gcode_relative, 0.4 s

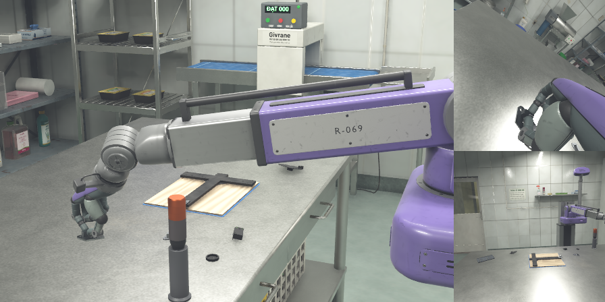R 744 107 130, -2 1 -100, 92 -39 -2, 0, tips 19 38 104, 19 56 103, 6 33 74, -8 29 67, -17 31 60. Base. Camera 42 1081 652, 37 -89 -28, -92 -38 -1

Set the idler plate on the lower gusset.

G91 G1 X0.6 Y-0.2 Z-0.5
M100 (base) 39.1 -96.3 -0.2
